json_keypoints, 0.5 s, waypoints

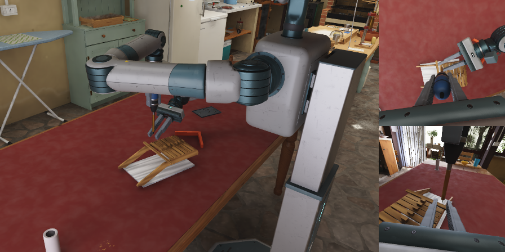R 546 76 882, -8 91 -42, 100 9 0, 27. L 548 79 1038, 0 0 -100, -28 -96 0, 36. Camera -262 1065 1594, 48 -75 -46, -82 -56 6
{"right": {"points": [555.7, -32.7, 932.0, 522.7, 73.9, 882.0, 569.2, 78.1, 881.9]}, "left": {"points": [548.0, 78.6, 1158.5, 539.9, 52.1, 1038.4, 555.5, 105.9, 1038.6]}}

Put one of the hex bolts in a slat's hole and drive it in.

{"right": {"points": [556.0, -24.9, 911.7, 522.7, 82.2, 863.0, 569.3, 86.3, 862.7]}, "left": {"points": [545.2, 84.4, 1122.1, 543.9, 75.0, 1002.0, 549.5, 94.3, 1002.1]}}
